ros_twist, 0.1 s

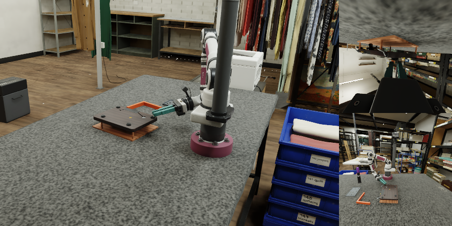R 285 -60 78, 74 63 -23, -64 77 1, 12. Camera -286 1144 587, 36 -86 -36, -92 -40 4

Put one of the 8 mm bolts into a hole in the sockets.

twist: {linear: {x: 0.008, y: -0.030, z: 0.057}, angular: {x: -0.20, y: -0.14, z: 0.08}}
gripper: {position: 0.012}
